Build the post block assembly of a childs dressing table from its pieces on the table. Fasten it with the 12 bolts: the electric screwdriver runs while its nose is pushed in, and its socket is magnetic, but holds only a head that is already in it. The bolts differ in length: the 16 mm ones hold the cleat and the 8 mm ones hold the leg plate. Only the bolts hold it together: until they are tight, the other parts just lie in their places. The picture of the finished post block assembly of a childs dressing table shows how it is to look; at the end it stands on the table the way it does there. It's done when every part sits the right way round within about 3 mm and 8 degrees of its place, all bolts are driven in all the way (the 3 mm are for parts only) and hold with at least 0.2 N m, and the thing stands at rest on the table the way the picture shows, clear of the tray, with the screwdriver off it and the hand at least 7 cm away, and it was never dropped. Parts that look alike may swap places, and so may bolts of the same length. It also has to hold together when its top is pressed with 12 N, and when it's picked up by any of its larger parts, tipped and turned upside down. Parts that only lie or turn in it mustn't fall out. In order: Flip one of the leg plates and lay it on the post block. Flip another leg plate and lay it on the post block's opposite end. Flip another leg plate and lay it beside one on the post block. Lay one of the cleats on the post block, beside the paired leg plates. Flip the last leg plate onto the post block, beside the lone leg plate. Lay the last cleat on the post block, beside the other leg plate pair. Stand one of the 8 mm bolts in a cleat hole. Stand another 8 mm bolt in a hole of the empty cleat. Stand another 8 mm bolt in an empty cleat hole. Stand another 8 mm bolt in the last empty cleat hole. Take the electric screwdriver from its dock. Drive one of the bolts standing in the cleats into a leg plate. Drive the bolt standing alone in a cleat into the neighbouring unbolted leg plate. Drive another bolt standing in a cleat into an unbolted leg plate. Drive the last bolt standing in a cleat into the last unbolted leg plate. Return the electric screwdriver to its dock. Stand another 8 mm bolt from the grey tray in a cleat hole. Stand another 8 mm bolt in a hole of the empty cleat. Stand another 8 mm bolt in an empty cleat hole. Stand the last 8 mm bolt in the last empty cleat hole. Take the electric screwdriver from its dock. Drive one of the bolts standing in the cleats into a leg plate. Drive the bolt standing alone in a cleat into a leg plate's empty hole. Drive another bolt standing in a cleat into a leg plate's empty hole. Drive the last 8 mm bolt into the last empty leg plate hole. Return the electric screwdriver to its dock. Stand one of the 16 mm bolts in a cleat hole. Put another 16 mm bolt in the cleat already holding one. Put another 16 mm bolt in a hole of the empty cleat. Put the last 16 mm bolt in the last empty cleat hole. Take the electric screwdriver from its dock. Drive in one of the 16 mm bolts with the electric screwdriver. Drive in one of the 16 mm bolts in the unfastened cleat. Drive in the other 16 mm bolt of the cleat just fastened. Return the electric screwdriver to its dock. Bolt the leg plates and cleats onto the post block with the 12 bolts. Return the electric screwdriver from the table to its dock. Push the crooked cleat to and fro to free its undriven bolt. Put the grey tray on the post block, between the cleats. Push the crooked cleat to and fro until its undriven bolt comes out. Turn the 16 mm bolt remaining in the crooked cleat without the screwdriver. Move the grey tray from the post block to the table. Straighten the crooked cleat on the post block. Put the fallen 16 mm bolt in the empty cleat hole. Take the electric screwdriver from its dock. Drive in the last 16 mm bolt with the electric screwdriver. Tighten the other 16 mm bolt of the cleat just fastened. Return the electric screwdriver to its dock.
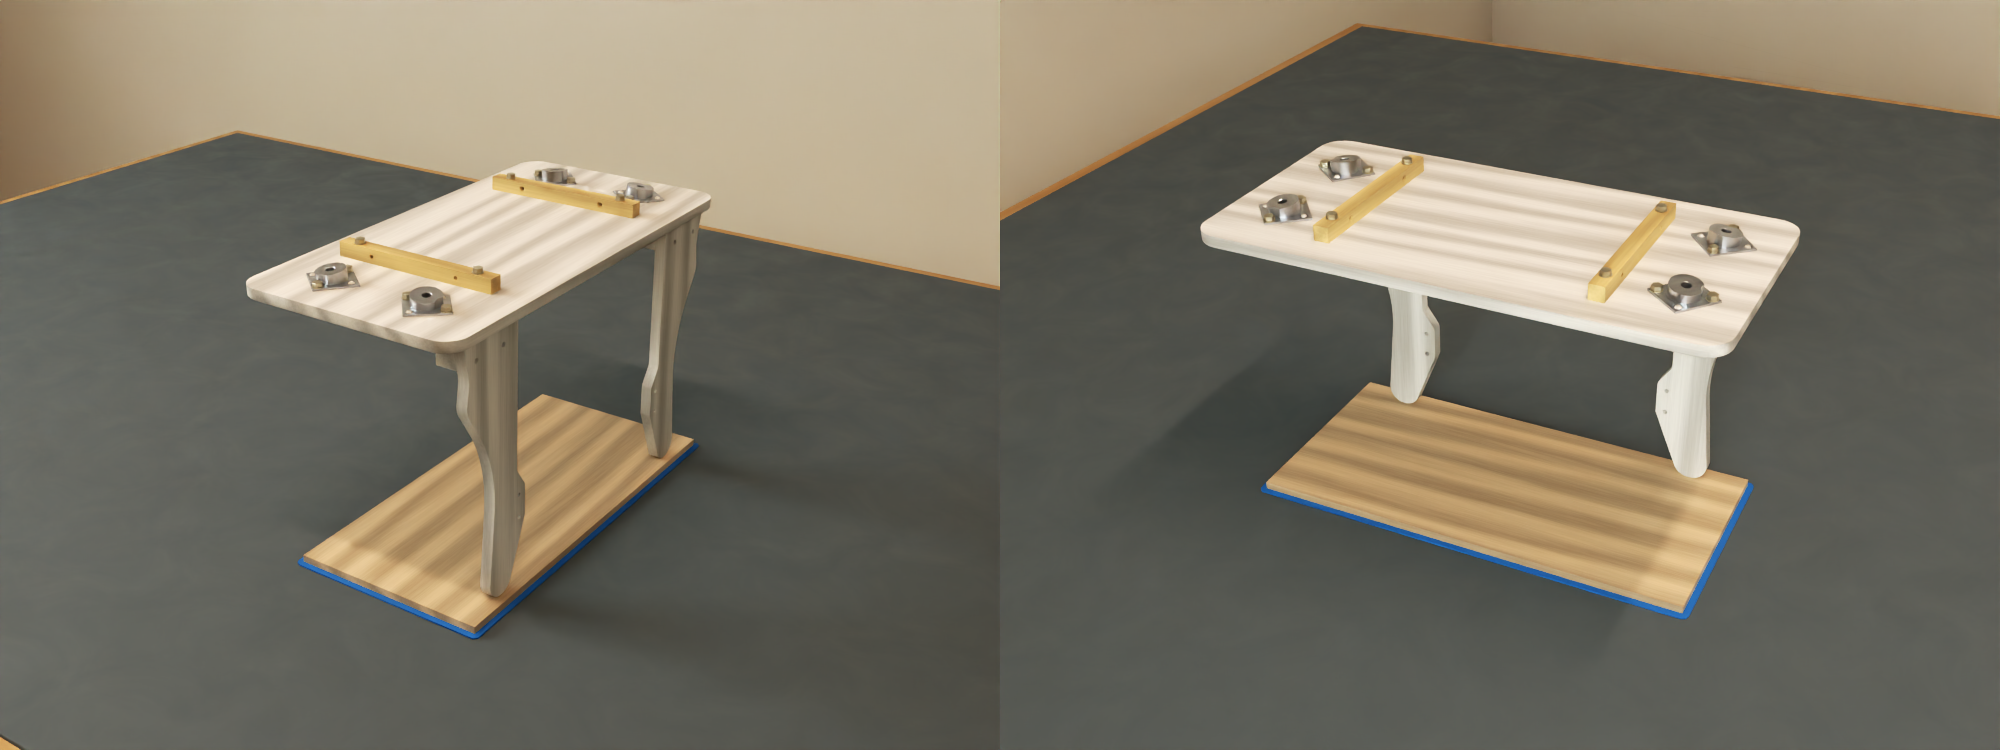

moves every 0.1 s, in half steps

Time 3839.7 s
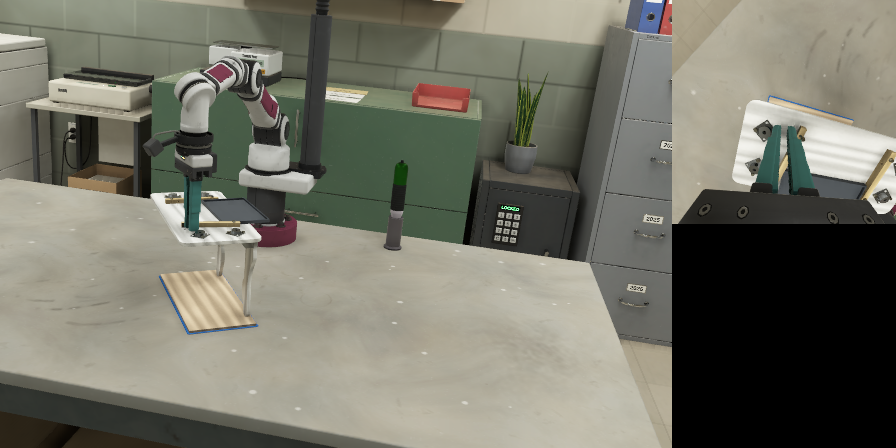C519 R441617576500600501443499582008

R498482501
R500478500
R500482500500508500500
R500492500500526500500
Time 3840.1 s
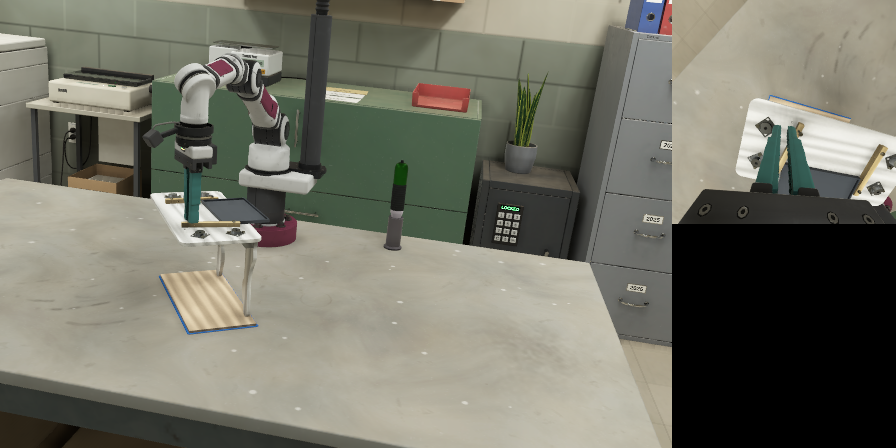C519 R441613576499600501444499583008

R503500498500532500500
R511500492500520500500
R513498490500506500540
R506500495500502500540
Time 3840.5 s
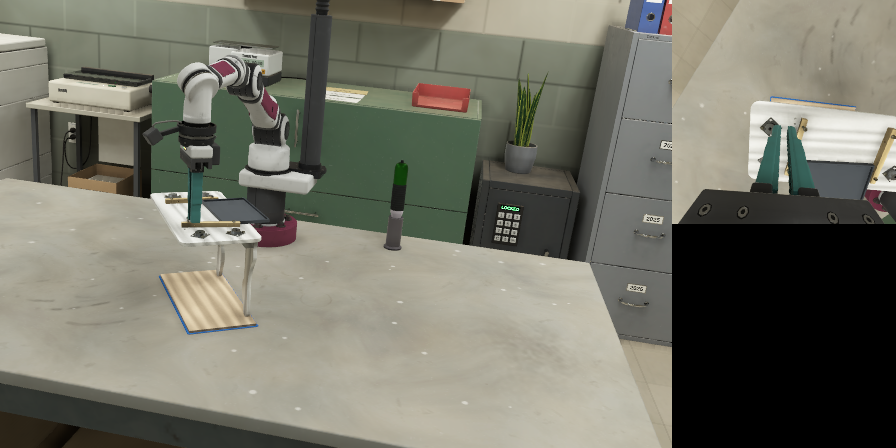C519 R443612575500600501457499590008

R500500497500500500540
R500500500500500500540
R500500500500500500540
R500500500500500500537
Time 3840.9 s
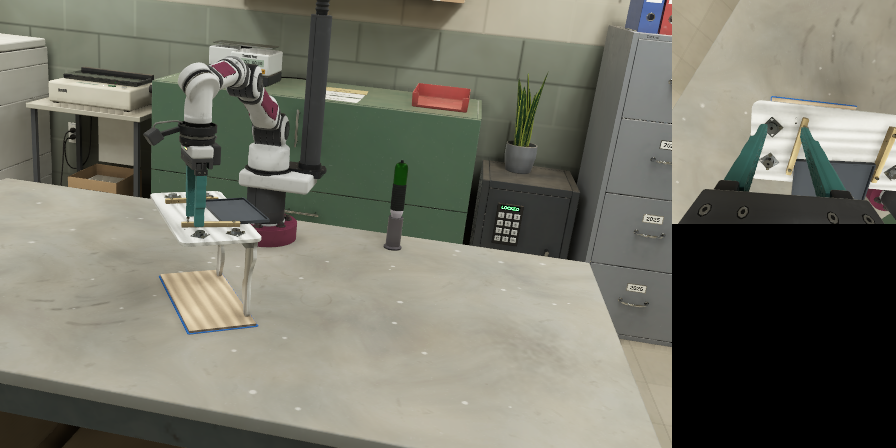C519 R443612575499600501457499591052

hold
hold
hold
hold
R500504500
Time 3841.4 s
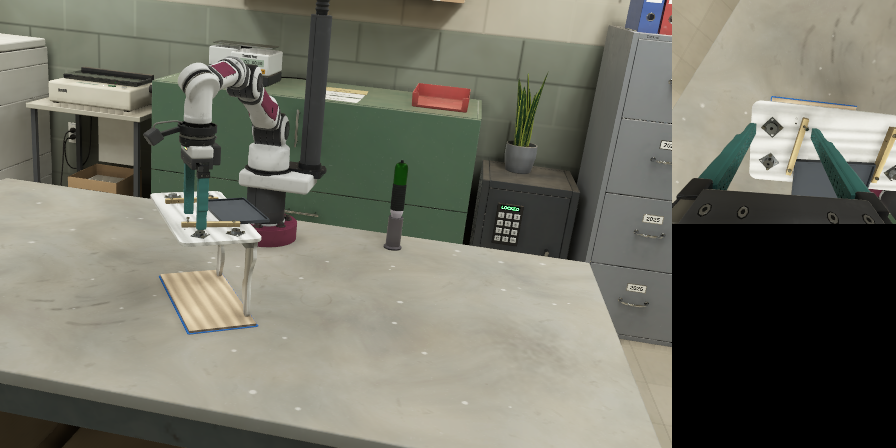C519 R443613575499600501457499590080

R500512500
R500520500
R503520500
R503516500
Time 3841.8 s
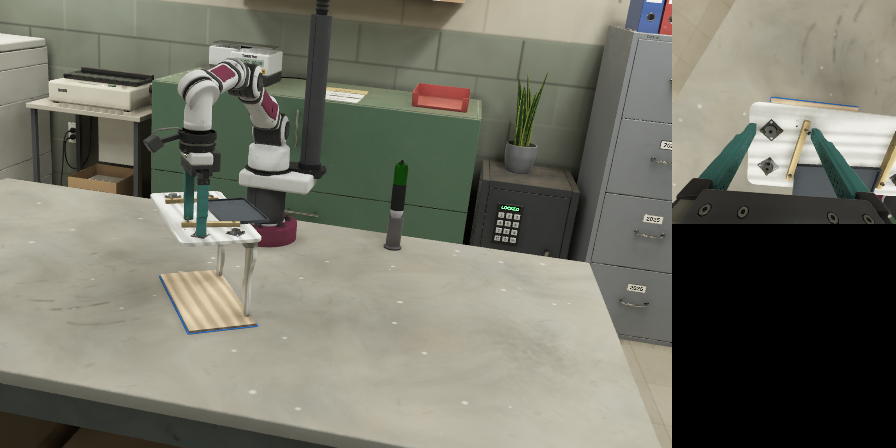C519 R443616575500600501457499590080

R502510499
R500506500
hold
hold
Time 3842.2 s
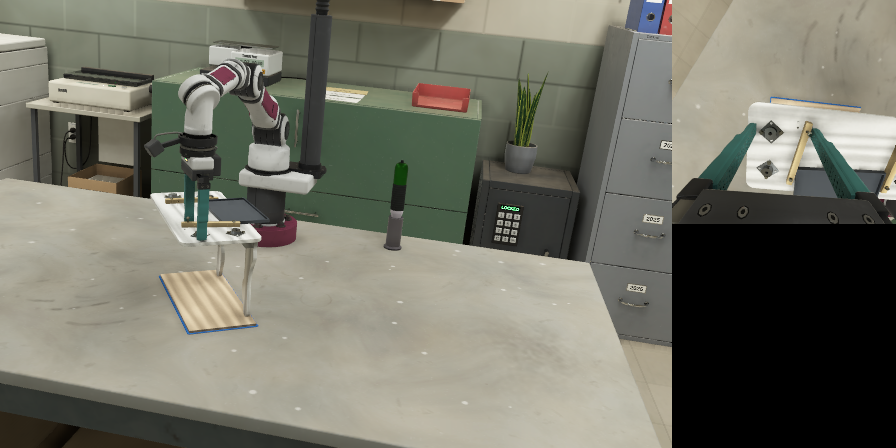C519 R443618575499600501457499590080

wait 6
R500502500500500500492
hold
R500500500
hold
hold
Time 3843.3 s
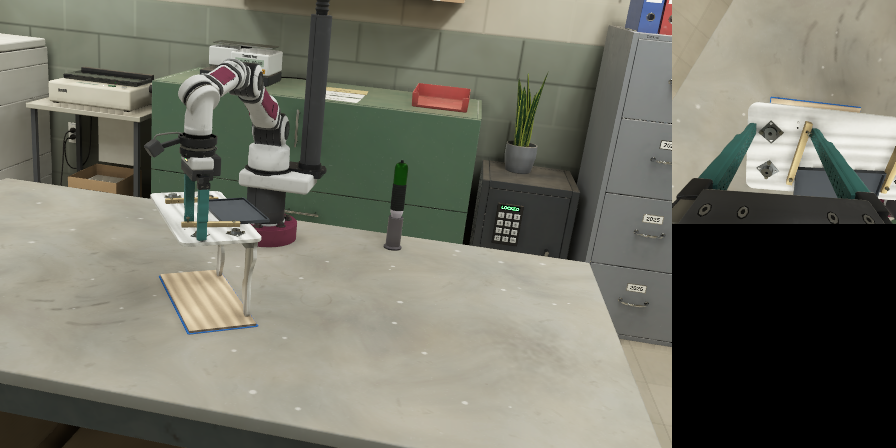C519 R443618575499600501457499590080

hold
hold
hold
R500500497500500500482
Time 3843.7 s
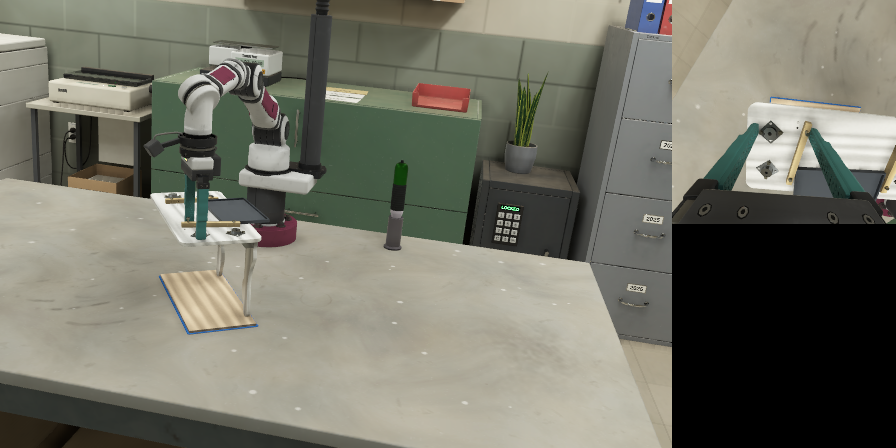C519 R443618575500600500457500590068

hold
R498502501
R500502500
hold
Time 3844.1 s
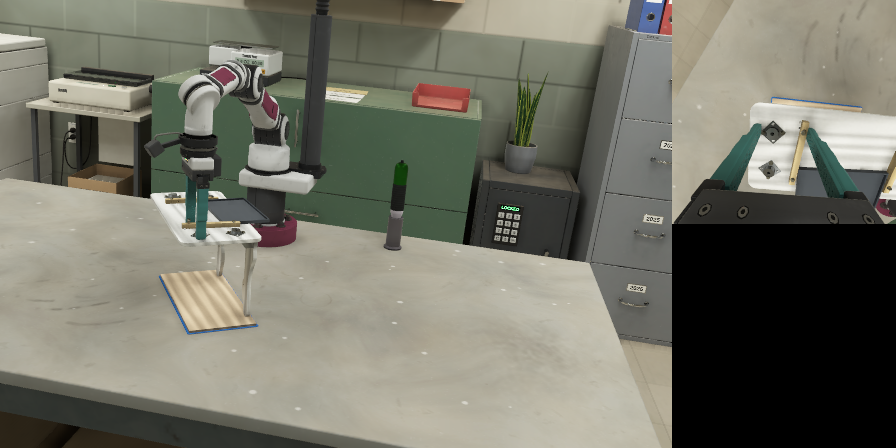C519 R444618574500600501458499591065

R499500498
R500500497
hold
hold
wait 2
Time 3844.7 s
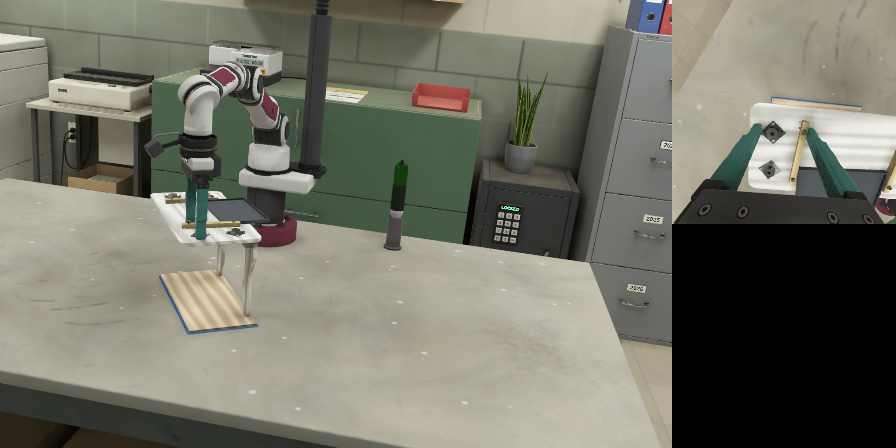C519 R444618574500600501458499591065

hold
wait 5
R500500497500498503515
hold
hold
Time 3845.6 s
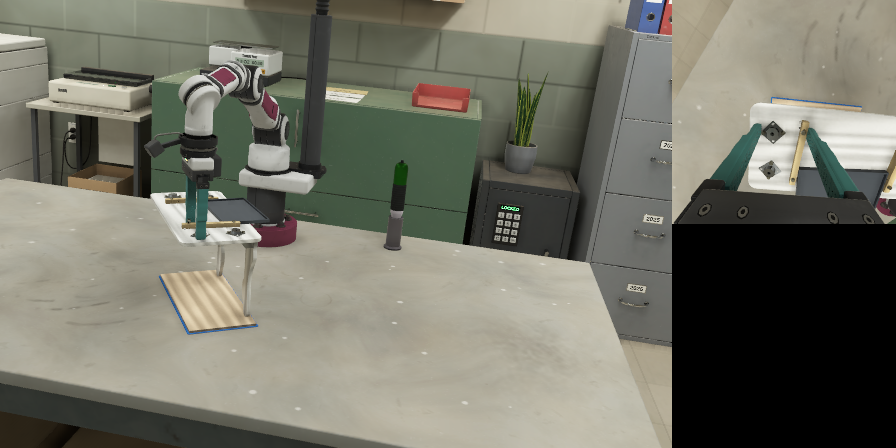C519 R444618574499600501458499591065

R500500497500498500500
hold
R500502500
hold
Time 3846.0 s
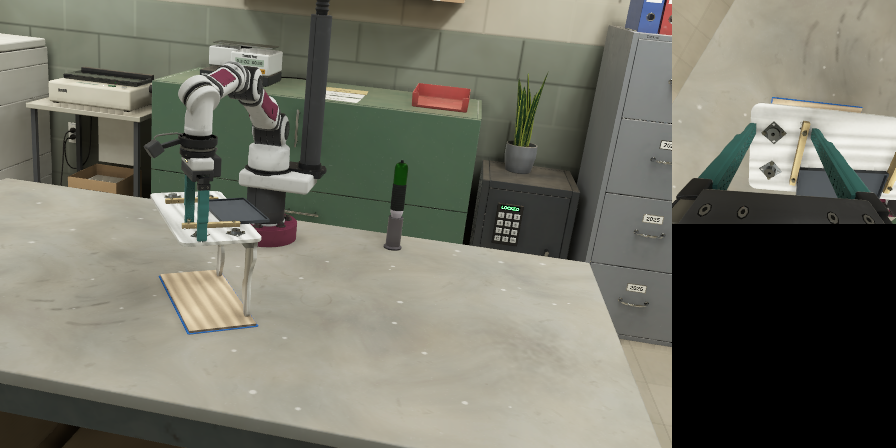C519 R444618574500600501458499591080

R501500502
R502498503
R516498508
R535500517
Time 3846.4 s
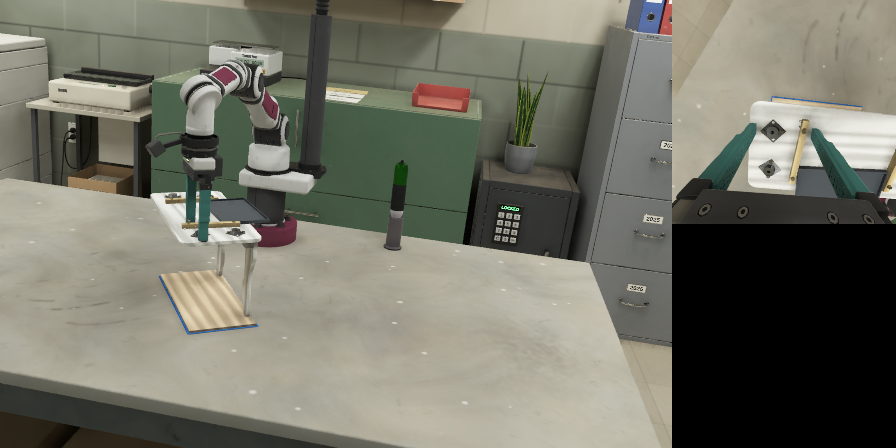C519 R445618575499600501458499591080

R547498523
R549498523
R540500517
R527500510
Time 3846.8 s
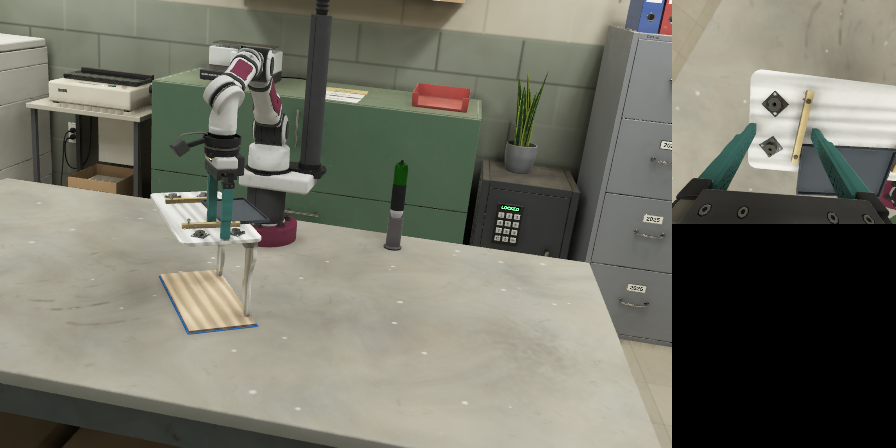C519 R454618579499600500457499590080

R516500505
R514502505
R510502503
hold
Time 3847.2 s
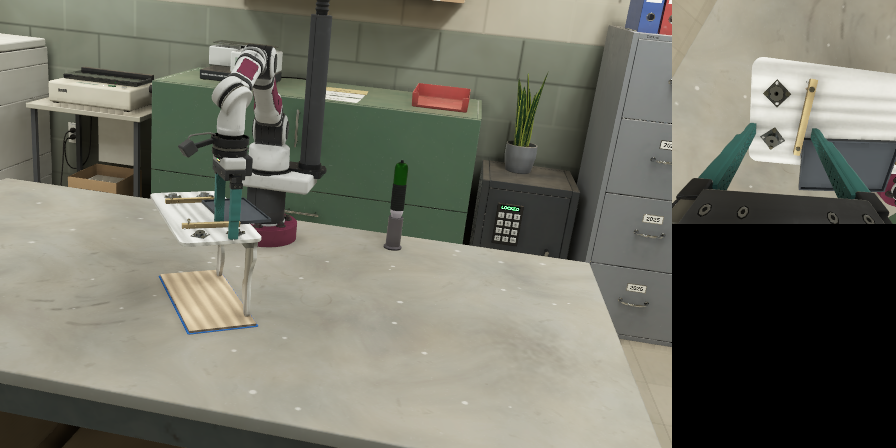C519 R457618580499600501457499590080

R500498500
R497496500
R494496499
hold
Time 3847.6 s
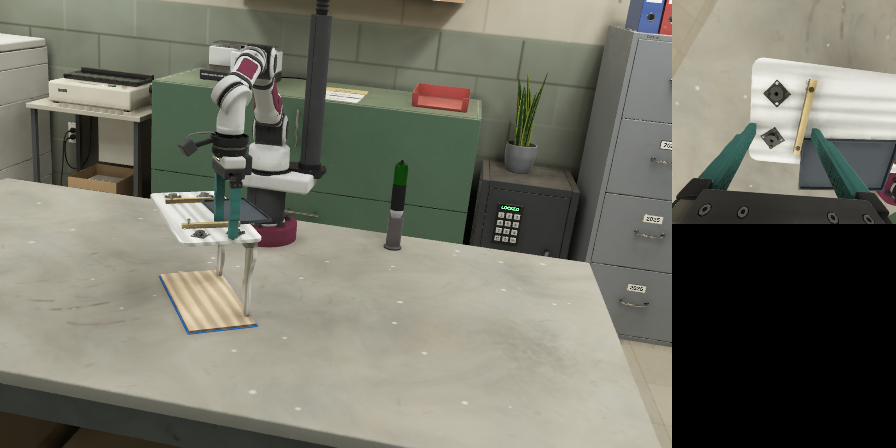C519 R457617580499600501457499590080

hold
hold
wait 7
R500496500
R500488500
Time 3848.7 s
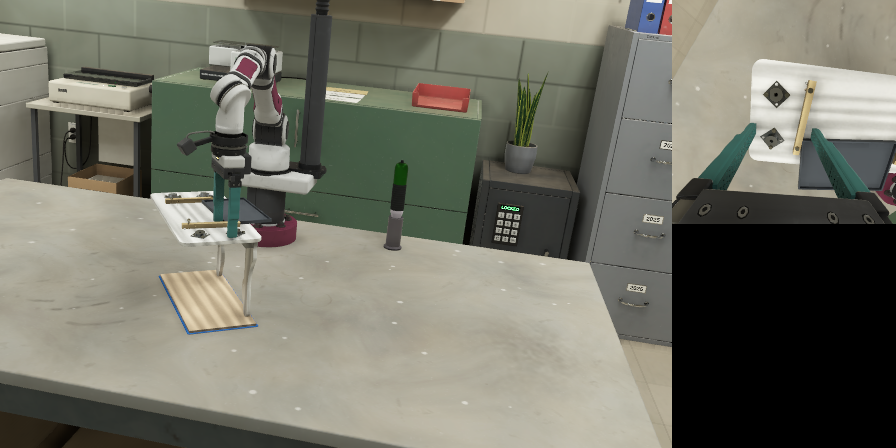C519 R456617580499600501457499590080

R500480500
R499478498
R499482498500516500500
R500490500500558500500
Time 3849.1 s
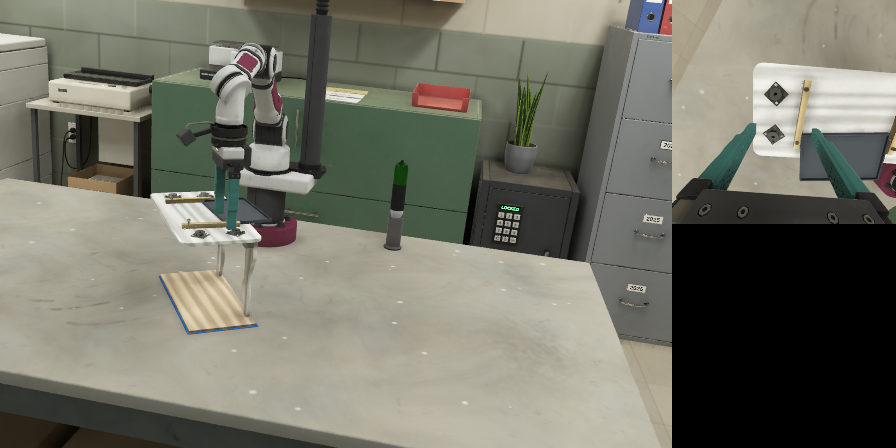C519 R456613580499600501461499592080

R500496500500594500500
R500500500500610500500
R500500500500612500500
R501500502500612500500
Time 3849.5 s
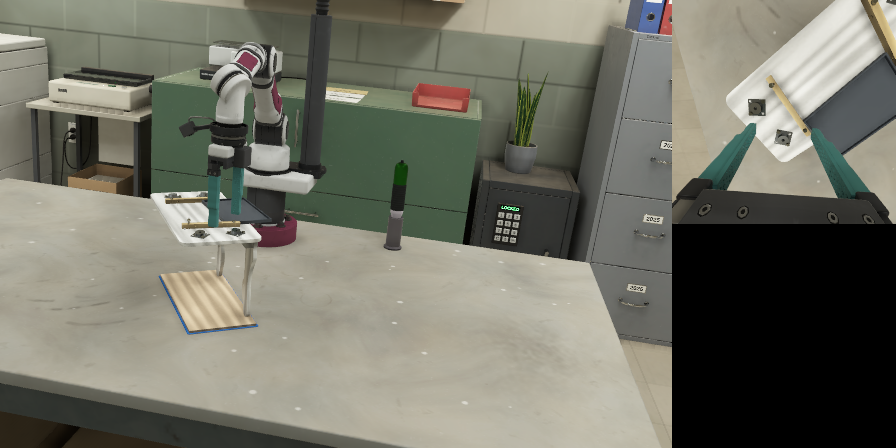C519 R456612580500600500533500594080

R501500502502612499500
R500500500502614499500
R491500514500598500500
R470500547500562503500
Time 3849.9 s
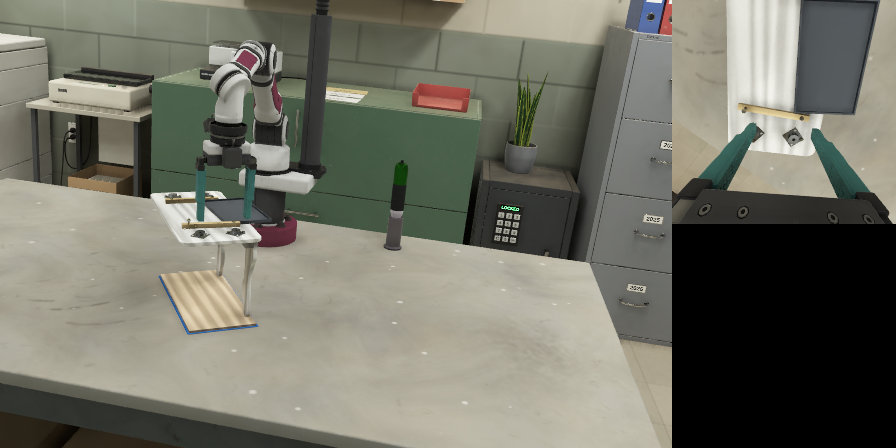C519 R455612583500600500592500538080

R452500576499530506500
R444498586499518506500
R443496587499516506500
R444496589502516506500
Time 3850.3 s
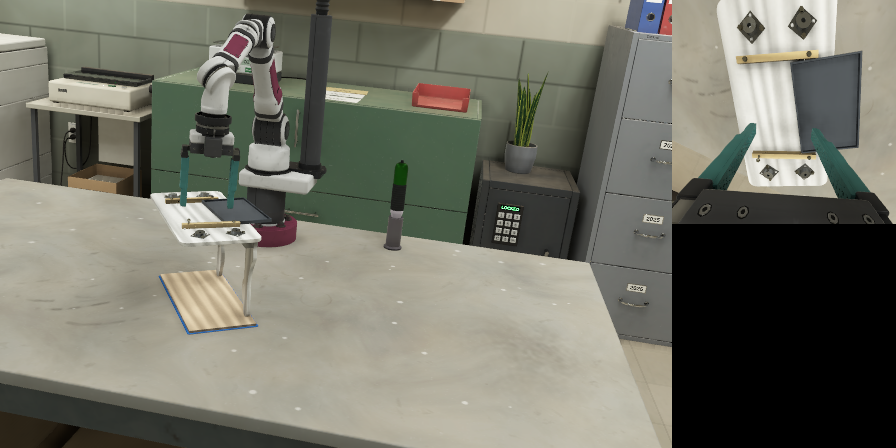C519 R443612600496600498597504524080

R442498590502516506500
R442498590502514506500
R451500579502512506500
R472500546
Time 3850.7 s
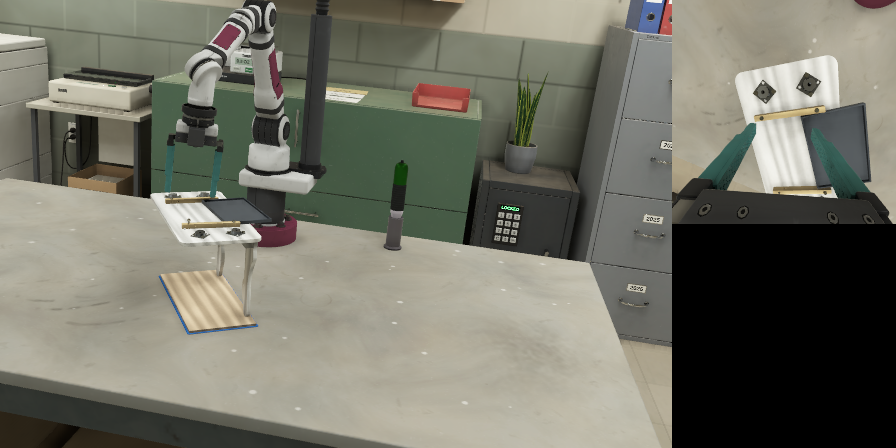C519 R433612617493600498599508514080

R491502514
R498510501
R499516498
R499516498
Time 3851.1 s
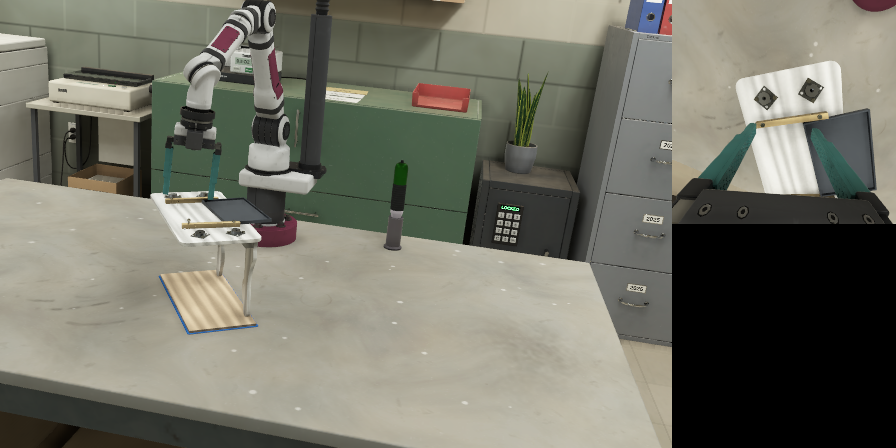C519 R432614617492600499599508515080

R502512499
R502510499
hold
hold
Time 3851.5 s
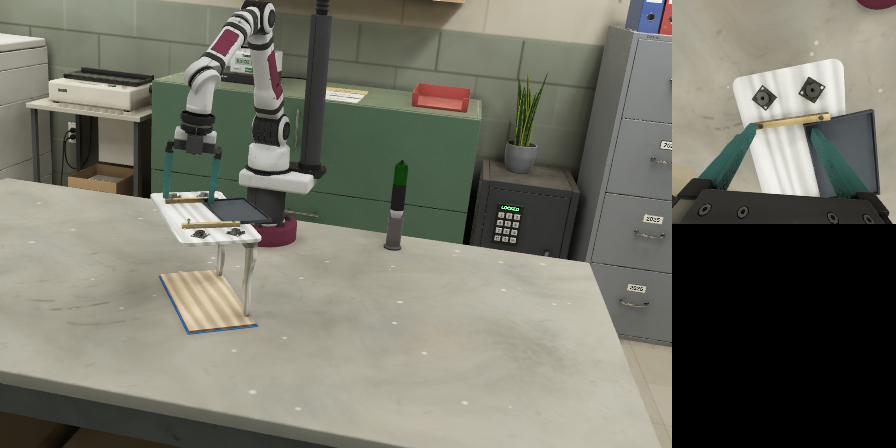C519 R432616617492600499599508515080

R500502500
hold
R500500500
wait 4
R500500500500500500492
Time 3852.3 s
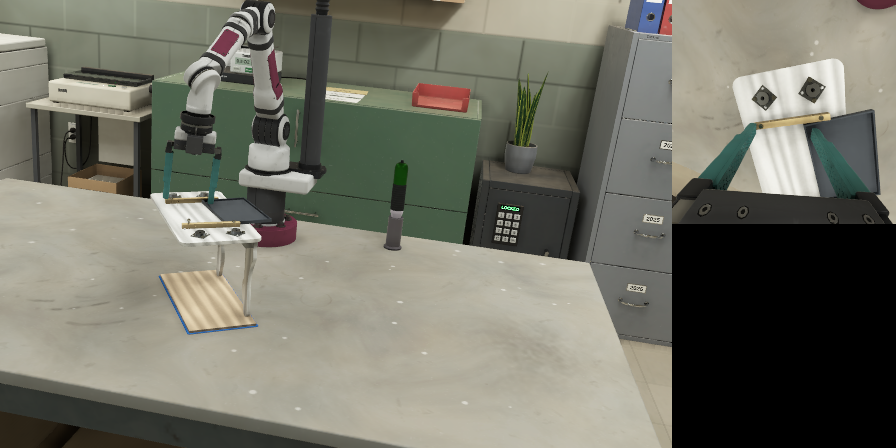C519 R432616617492600499599508515080

R497502500
R496502498500500500478
R496500498
hold
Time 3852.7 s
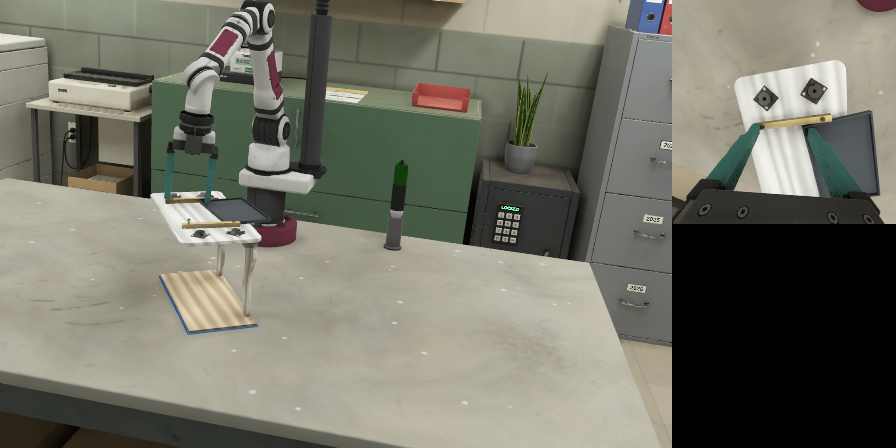C519 R432616617492600500598508516070

hold
hold
hold
hold
hold
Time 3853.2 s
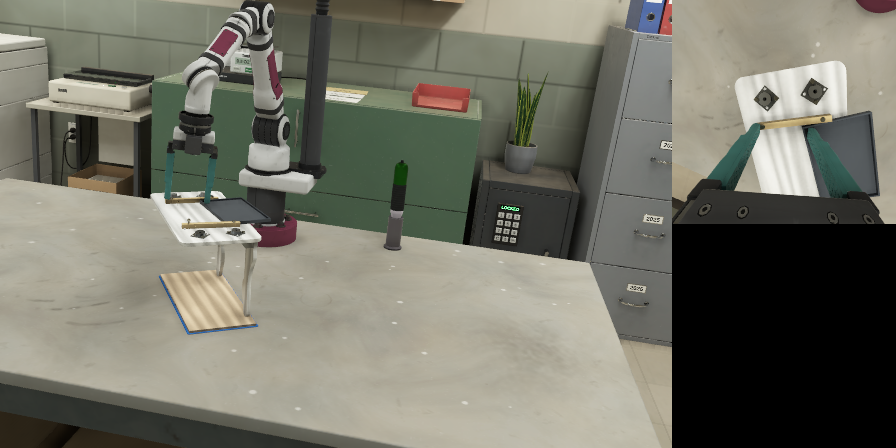C519 R432616617492600500598508517069

hold
hold
hold
hold
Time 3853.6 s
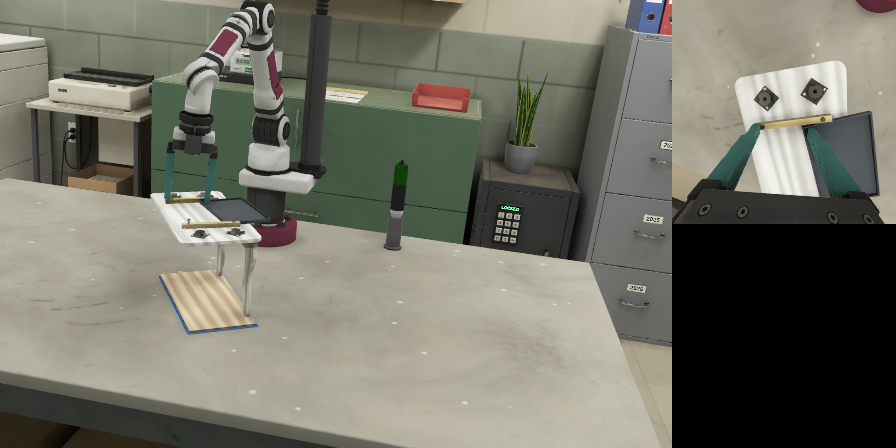C519 R432616617492600500598508516069

hold
hold
hold
hold
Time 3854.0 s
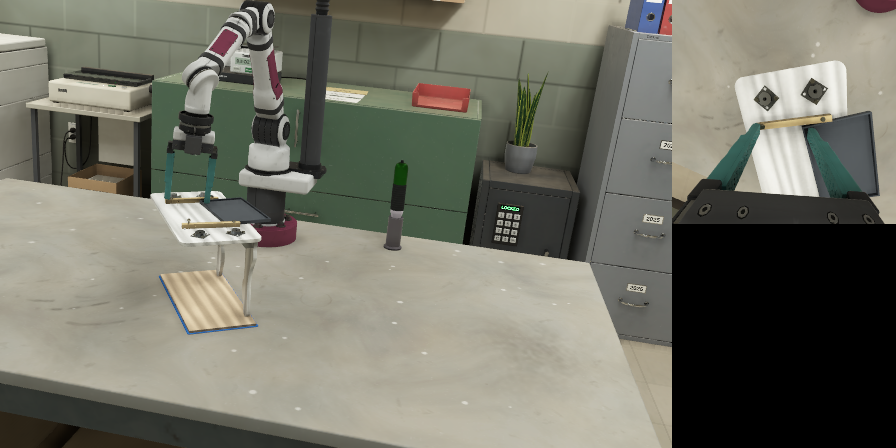C519 R432616617492600500598508516069

hold
hold
hold
hold
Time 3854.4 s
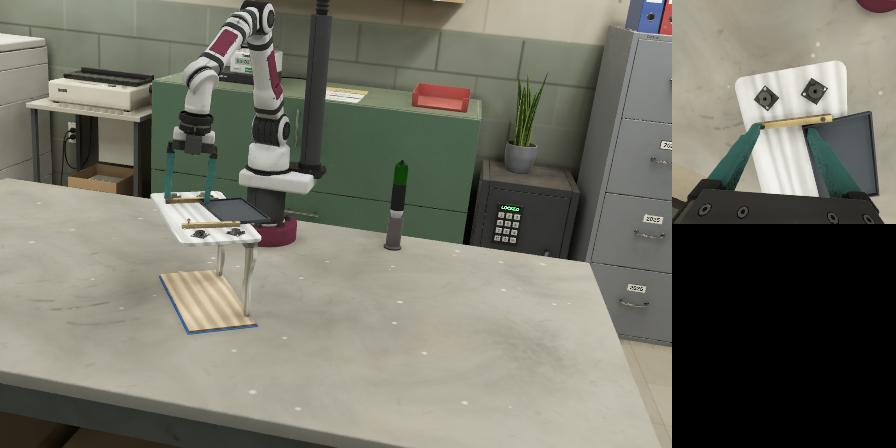C519 R432616617492600500598508517069

hold
hold
hold
hold
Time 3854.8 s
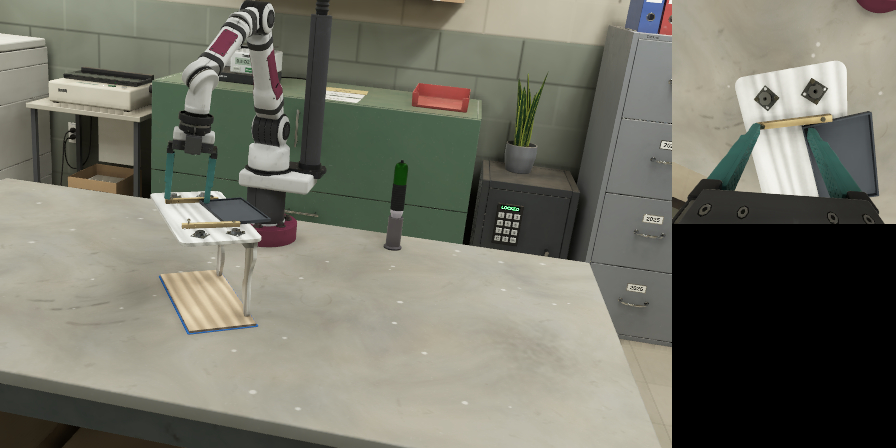C519 R431616617492600500598508517069

hold
hold
hold
hold
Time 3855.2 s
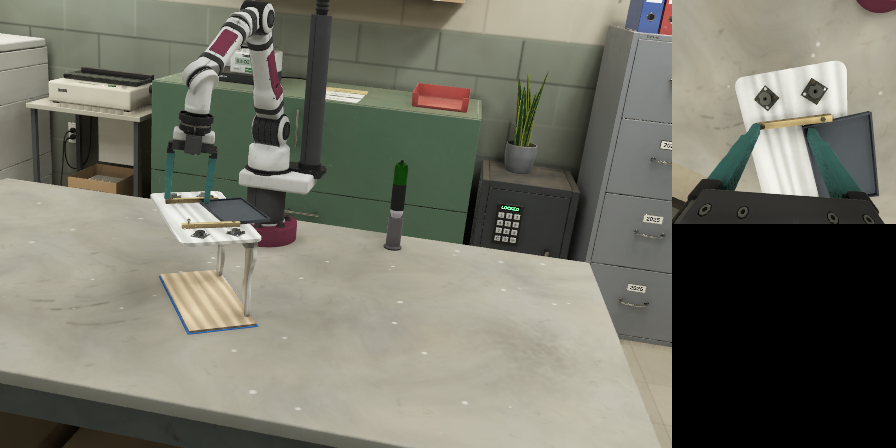C519 R431616617492600500598508517069

hold
hold
hold
hold
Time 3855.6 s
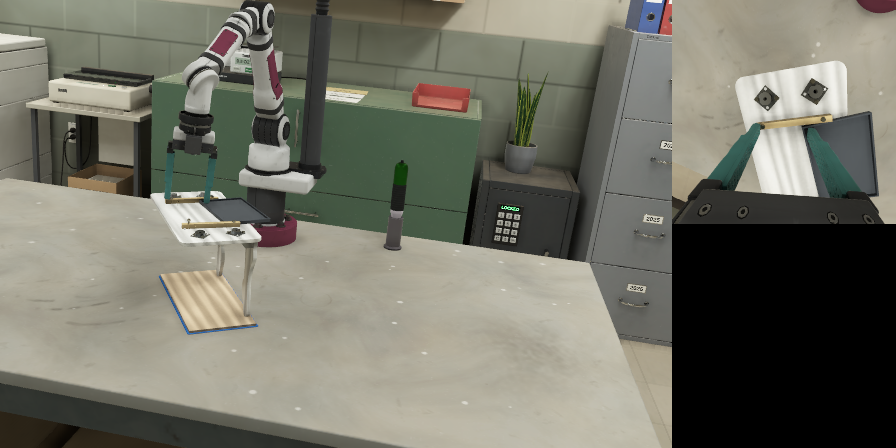C519 R431616617492600500598508517068

hold
hold
hold
hold
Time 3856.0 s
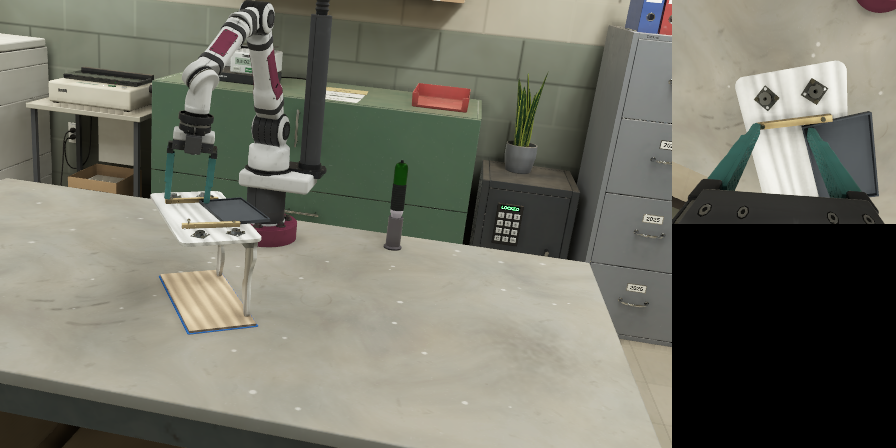C519 R431616617492600500598508517068

hold
hold
hold
hold
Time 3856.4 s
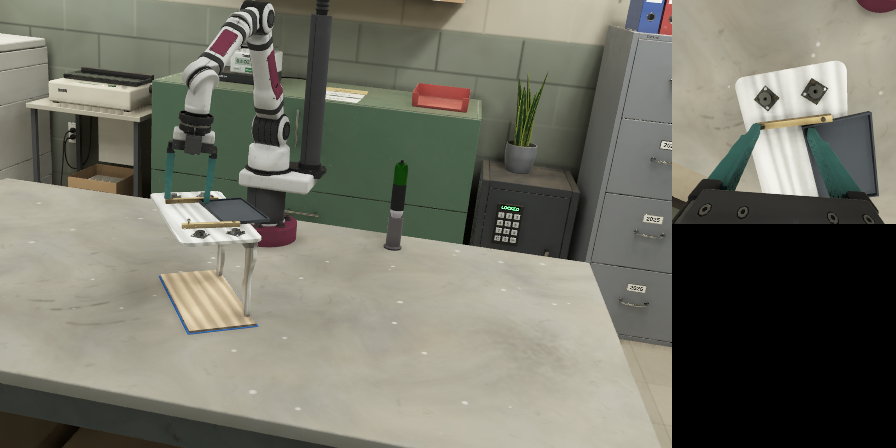C519 R431616617492600500598508516068

hold
hold
hold
hold
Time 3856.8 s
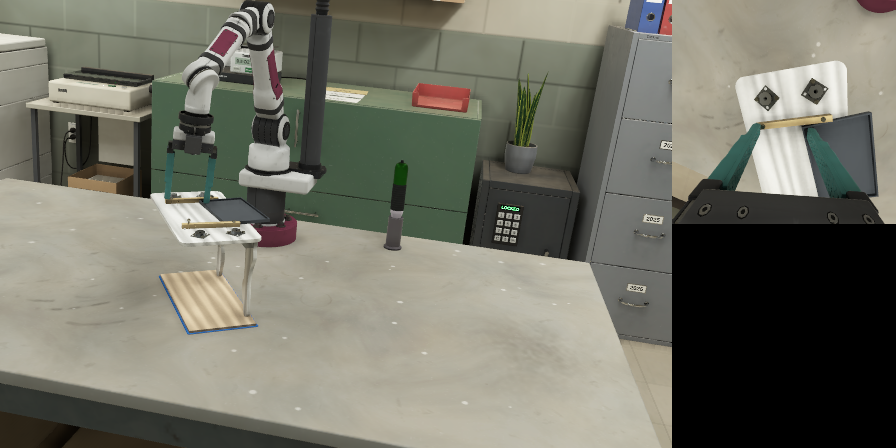C519 R431616617492600500598508517068

hold
hold
hold
hold
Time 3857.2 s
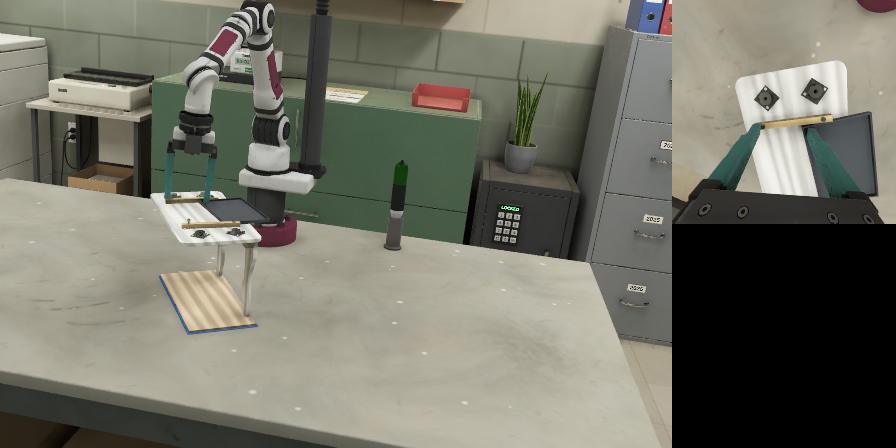C519 R431616617492600500598508517068

hold
hold
hold
hold
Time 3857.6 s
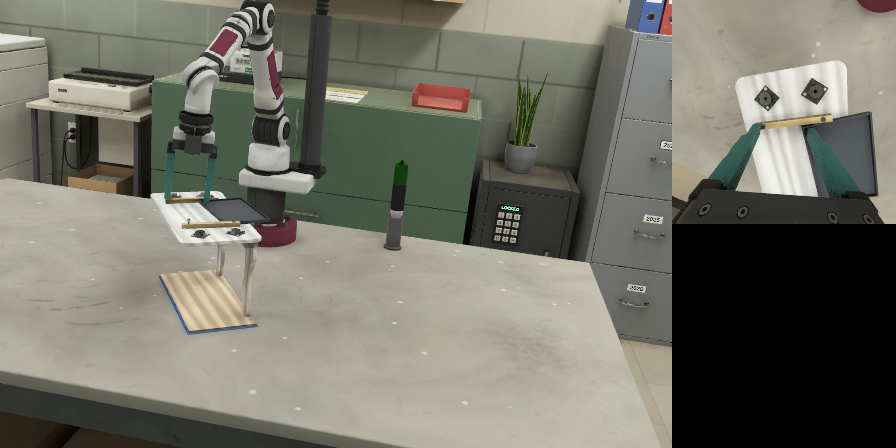C519 R431616617492600500598508517068

hold
hold
hold
hold
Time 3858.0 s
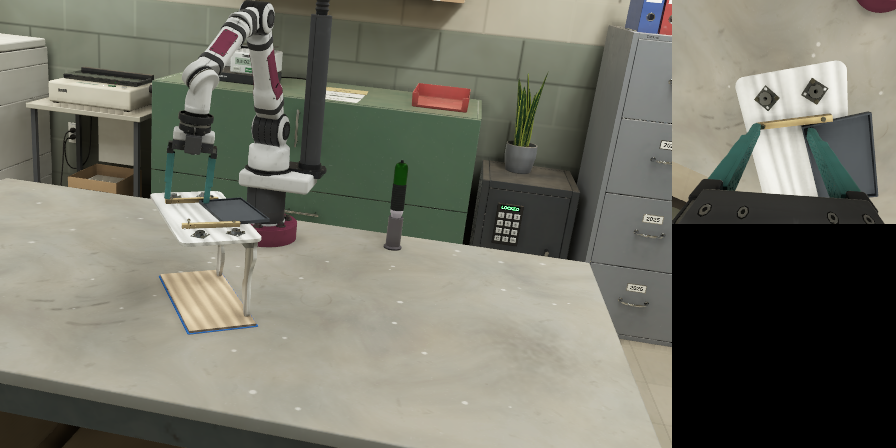C519 R431616617492600500598508517068

hold
hold
hold
hold
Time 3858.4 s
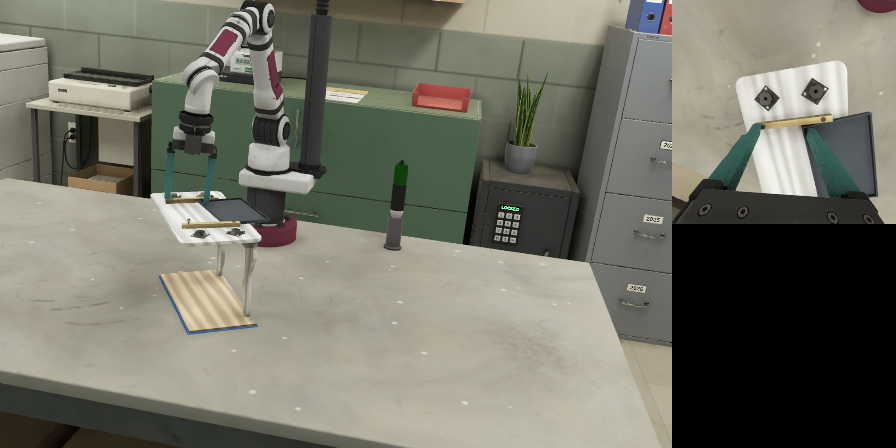C519 R431616617492600500598508517067

hold
hold
hold
hold
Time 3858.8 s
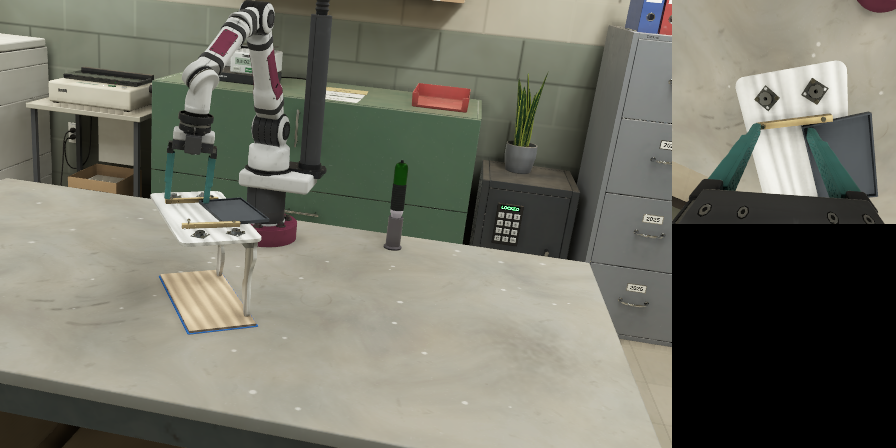C519 R431616617492600500598508517067

R500500497498504501514
hold
hold
hold
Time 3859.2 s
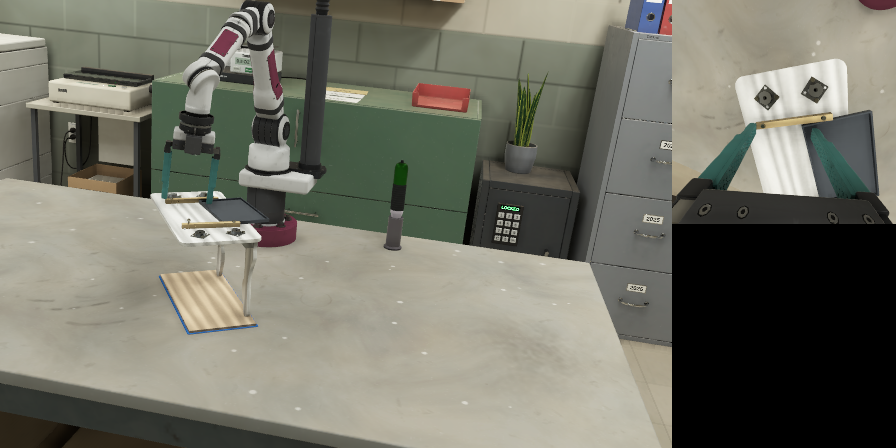C519 R431616616492600499598508515080

hold
R500496500
R500490500
R500486500
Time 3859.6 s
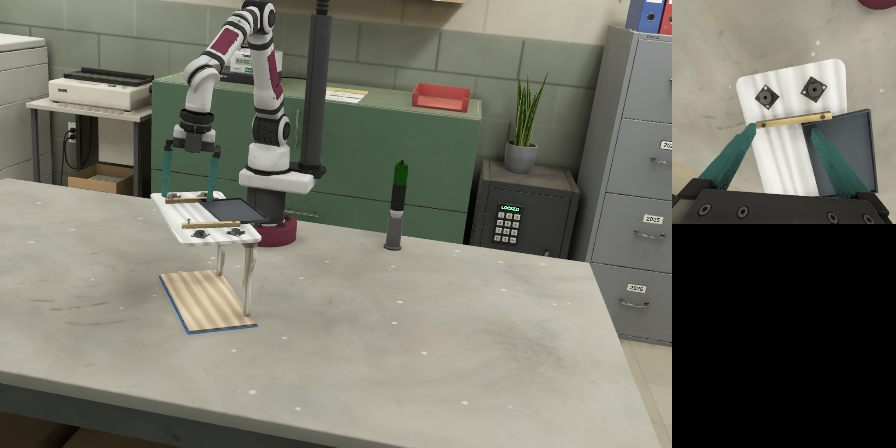C519 R431615616492600499599508515080

R500484500
R502488499502472499500
R502494499507428500460
R500500500508398501460
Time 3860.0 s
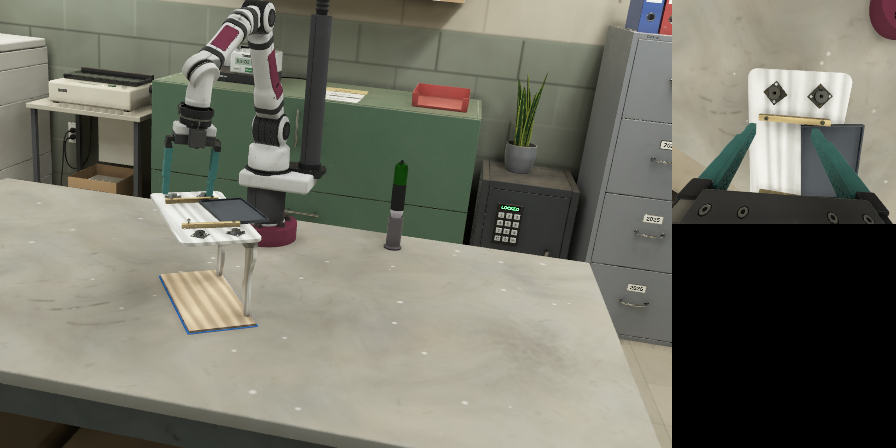C519 R432613616492600500588507546080

R500500500508390501460
R498500501508388501460
R498500501510388503460
R500500500510388503460
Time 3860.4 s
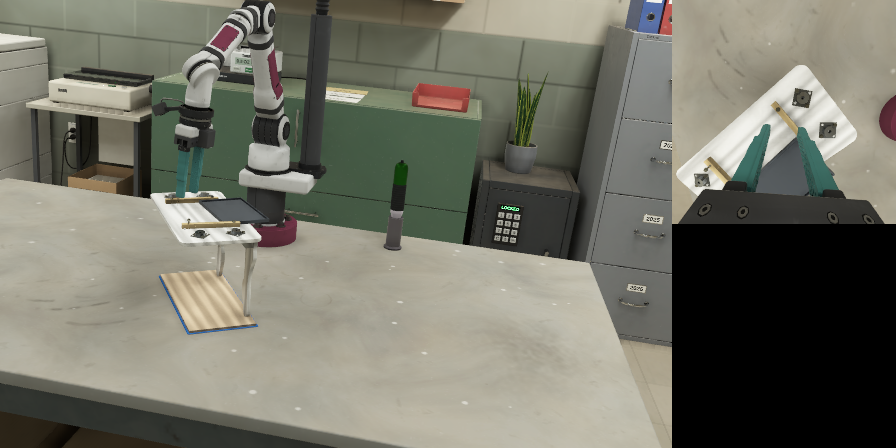C519 R431613616491600500527503596031

R502500499508388501461
R505500474506408498500
R512500436505442496500
R519500411502464496500
